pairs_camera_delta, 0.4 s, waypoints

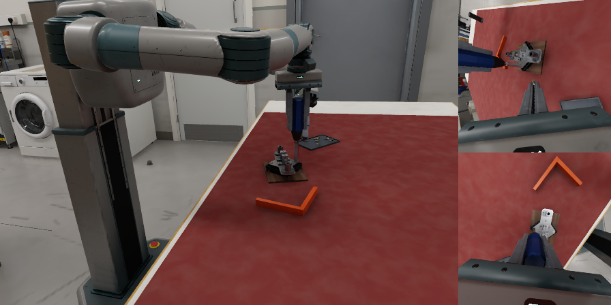R 209 -83 1051, 6 92 38, -100 6 -1, 34. L 259 -60 1190, -8 94 -33, -27 29 92, 3. Base. Camera 488, -6 -92 -38

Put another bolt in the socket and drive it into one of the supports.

R: position x=+0 y=+4 z=+1 rotation rx=+0.0 ry=+0.1 rz=-0.2 grip=-10 | L: position x=-17 y=+13 z=-18 rotation rx=-3.7 ry=-24.8 rz=+13.8 grip=-3 | base forward=+0 left=+0 turn_left=+0.0
